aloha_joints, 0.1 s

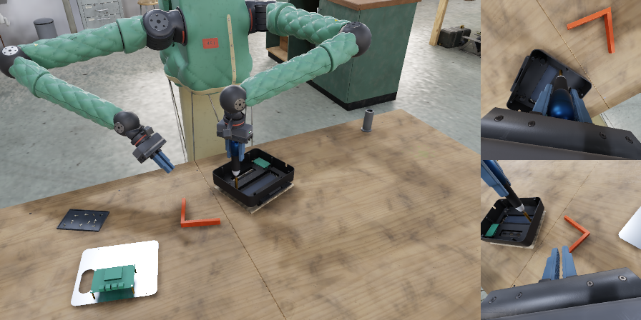R joints 45 88 -67 131 -114 27 11, 612 -375 150, 57 48 -67, 64 -77 -1, 7. L joints 94 13 -101 99 -88 79 35, 690 -161 190, 0 0 -100, -77 -64 1, 34. Torso joints 676. Camera 1693 -548 913, -76 31 -57, 39 92 -2
[1.637, 0.231, -1.762, 1.728, -1.534, 1.378, 0.613, 0.31, 0.787, 1.532, -1.168, 2.280, -1.985, 0.467, 0.184, 0.07, 0.676]

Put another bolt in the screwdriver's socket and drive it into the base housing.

[1.637, 0.231, -1.763, 1.727, -1.535, 1.378, 0.613, 0.00, 0.787, 1.532, -1.168, 2.280, -1.985, 0.466, 0.184, 0.08, 0.676]
